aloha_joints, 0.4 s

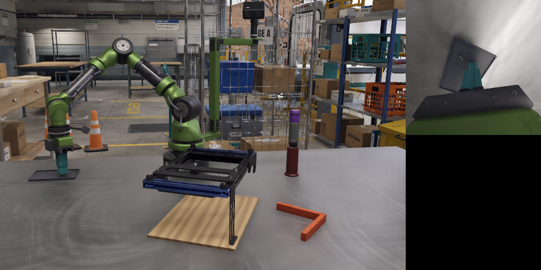R joints -14 -47 -129 103 -63 62 -11, -263 -337 22, 0 0 -100, 99 -17 0, 0. Camera 859 -1052 431, -58 78 -22, 80 60 0
[-0.251, -0.829, -2.252, 1.803, -1.095, 1.078, -0.184, 0.00]

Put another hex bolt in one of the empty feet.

[-0.245, -0.857, -2.227, 1.788, -1.134, 1.101, -0.171, 0.00]
